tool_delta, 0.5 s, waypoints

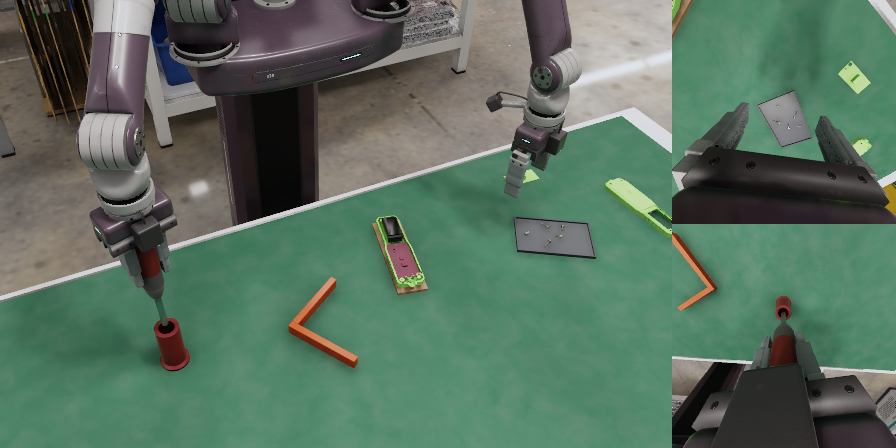R -258 697 629, 1 100 1, -76 1 -65, 32. L 363 790 952, -1 100 0, 64 0 76, 94. Base. Camera 1682, 1 69 72, 100 -1 0

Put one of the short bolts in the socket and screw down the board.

R500500499500500500490 L456514521499500475500 B500500500
